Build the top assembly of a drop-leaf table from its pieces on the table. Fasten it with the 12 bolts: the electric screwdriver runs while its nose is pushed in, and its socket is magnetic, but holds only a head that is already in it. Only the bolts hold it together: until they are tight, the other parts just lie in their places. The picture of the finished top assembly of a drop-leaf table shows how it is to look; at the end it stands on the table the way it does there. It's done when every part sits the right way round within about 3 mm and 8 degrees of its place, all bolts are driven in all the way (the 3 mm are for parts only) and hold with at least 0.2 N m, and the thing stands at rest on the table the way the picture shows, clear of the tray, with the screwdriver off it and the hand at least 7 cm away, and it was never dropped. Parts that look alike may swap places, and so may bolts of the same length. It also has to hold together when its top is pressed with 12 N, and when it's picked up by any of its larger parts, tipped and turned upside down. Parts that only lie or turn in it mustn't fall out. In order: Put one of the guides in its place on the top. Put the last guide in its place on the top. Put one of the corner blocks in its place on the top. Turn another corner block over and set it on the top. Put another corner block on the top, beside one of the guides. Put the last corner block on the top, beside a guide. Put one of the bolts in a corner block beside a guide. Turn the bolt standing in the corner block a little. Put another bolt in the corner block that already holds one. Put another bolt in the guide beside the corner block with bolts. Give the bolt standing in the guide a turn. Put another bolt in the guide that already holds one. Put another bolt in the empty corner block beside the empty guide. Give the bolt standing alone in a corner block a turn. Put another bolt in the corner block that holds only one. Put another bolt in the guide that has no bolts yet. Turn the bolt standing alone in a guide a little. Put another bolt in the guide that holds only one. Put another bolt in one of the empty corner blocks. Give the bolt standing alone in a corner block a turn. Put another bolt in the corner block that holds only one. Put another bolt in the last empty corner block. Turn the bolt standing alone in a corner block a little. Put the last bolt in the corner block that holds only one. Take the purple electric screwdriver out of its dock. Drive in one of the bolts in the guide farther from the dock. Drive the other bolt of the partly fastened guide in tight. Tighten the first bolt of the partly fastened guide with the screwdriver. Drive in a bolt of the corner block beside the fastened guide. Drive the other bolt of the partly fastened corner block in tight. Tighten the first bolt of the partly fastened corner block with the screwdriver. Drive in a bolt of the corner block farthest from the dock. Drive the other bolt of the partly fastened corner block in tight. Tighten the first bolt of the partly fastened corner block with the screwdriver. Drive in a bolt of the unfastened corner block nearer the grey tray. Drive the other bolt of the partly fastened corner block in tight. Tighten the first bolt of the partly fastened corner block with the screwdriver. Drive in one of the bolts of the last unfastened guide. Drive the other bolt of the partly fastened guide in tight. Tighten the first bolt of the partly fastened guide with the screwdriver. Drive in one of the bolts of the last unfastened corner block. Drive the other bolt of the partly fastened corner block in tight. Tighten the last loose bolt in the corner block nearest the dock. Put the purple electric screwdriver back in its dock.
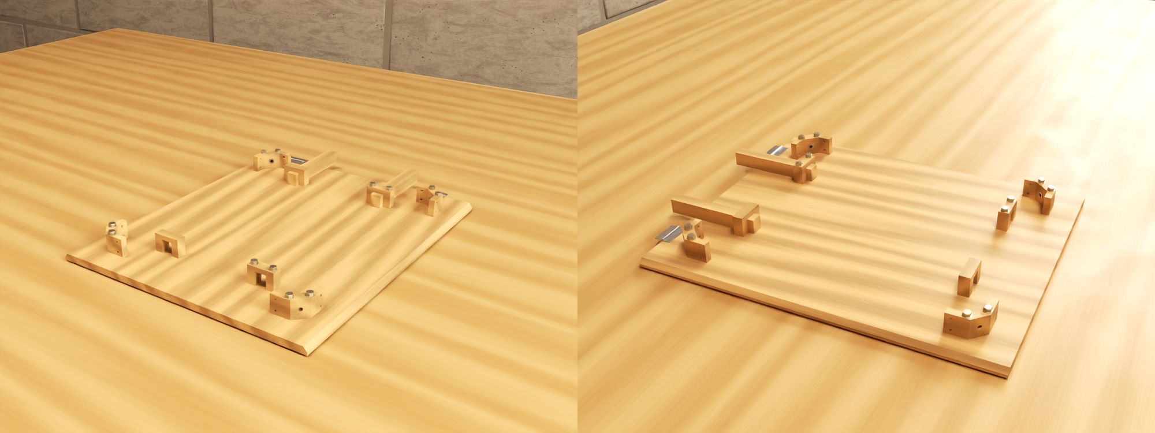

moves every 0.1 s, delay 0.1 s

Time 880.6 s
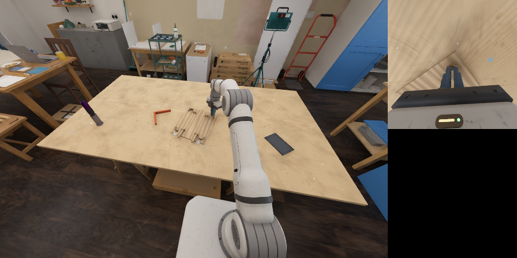C547 R536660436499600494559496419006e540570351 E510548

R501501501
hold
R500501501
R500501500
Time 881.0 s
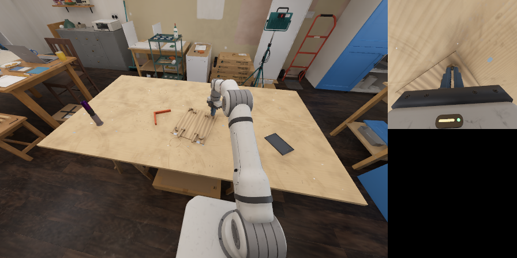C547 R536660436498600493559495419006e540571352 E510548

R500501499
hold
hold
hold
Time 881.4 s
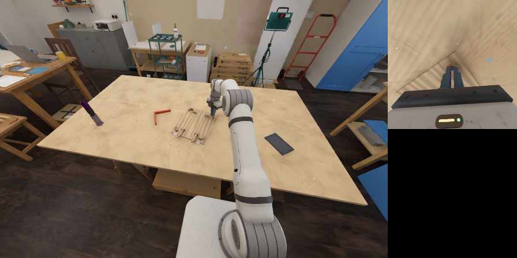C547 R536660436498600494559496419006e540570351 E510548

hold
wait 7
R500501500500506500500
R499502501500514500500
R499502501500519500500
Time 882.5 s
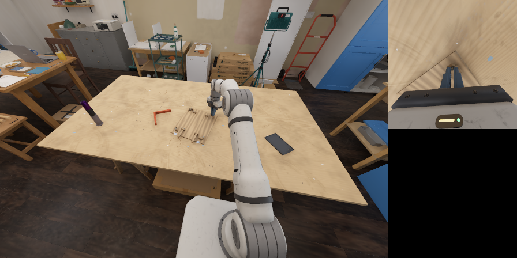C547 R536660436498600494554496416006e540570352 E510548

R499502501500520500500
R500502501500520500500
R500502501500520500500
R500502501500520500500
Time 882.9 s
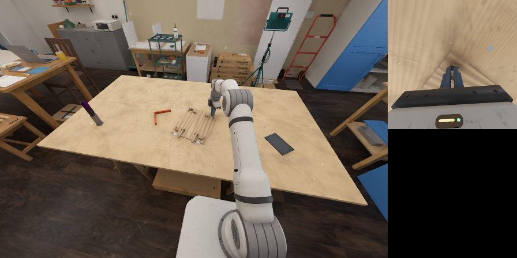C547 R536660436497600494533496406006e541571352 E510548

R500502501500520500500
R500502501500520500500
R500502501500520500500
R500502501500520500500
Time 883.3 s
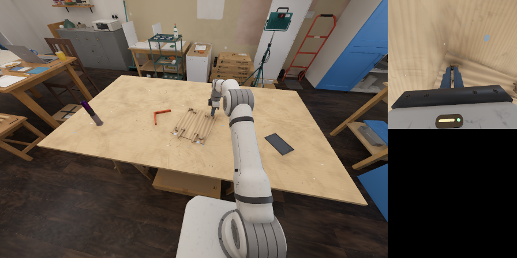C547 R536660436495600496502496400006e541570352 E510548

R500502501499520500500
R500502501499520500500
R500502501500521500500
R500502501501521500500
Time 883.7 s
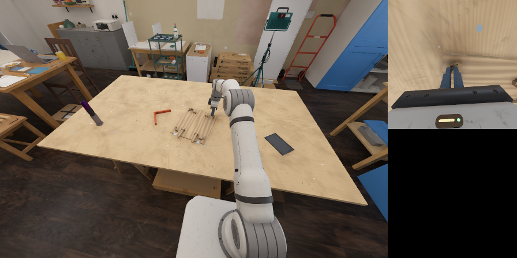C547 R536660437494600496478495403006e541570352 E510548

R500502501500520500500
R500502501500520500500
R500502501500520500500
R501502501500520500500
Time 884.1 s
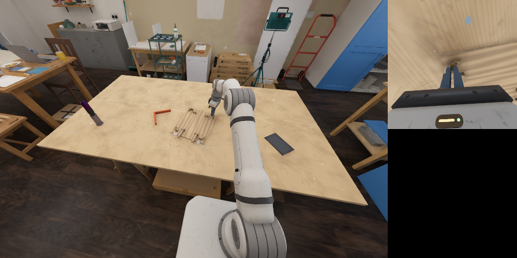C547 R536660437493600498452495413006e542569351 E510548

R501502501500520500500
R501502501500520500500
R501502501500520500500
R501502501500520500500
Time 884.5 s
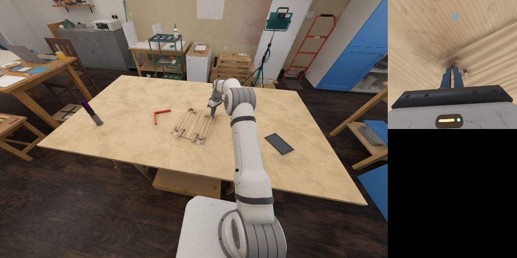C547 R536660437493600501427495432006e542568351 E510548

R501502501500520500500
R501502501500520500500
R501502501500520500500
R501502501500521500500
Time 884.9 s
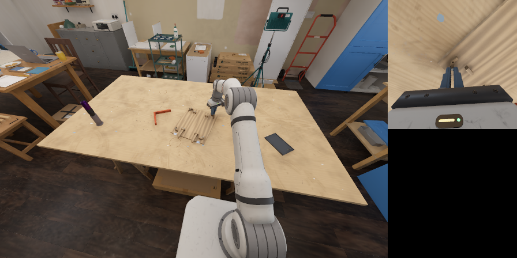C547 R537660437493600502411495454006e542568350 E510548

R501502501500521500500
R501501500500520500500
R501501500500519500500
R501500500500514500500
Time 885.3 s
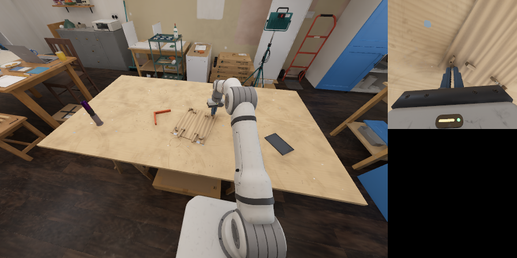C547 R537660437494600504402495481006e542567350 E510548

R500499500
hold
hold
hold
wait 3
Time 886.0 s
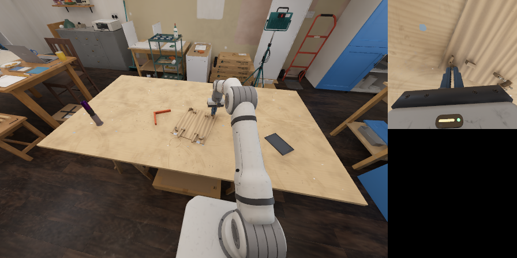C547 R537660437494600504401495489006e542566349 E510548

hold
hold
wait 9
R500499500500500500514
R500499500500500500505
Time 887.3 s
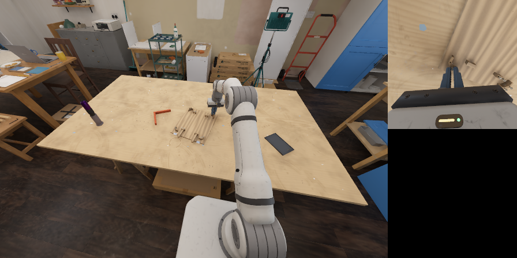C547 R537660437494600505401495489006e542566349 E510548

hold
hold
hold
hold
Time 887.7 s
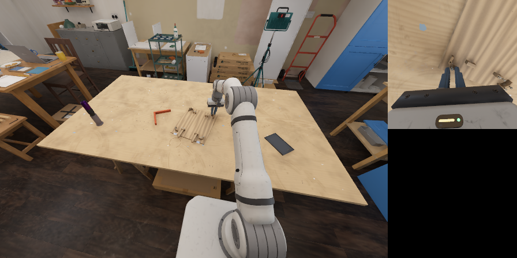C547 R537660437494600505401495489011e542566349 E510548

hold
hold
hold
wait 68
R501498499500500501503
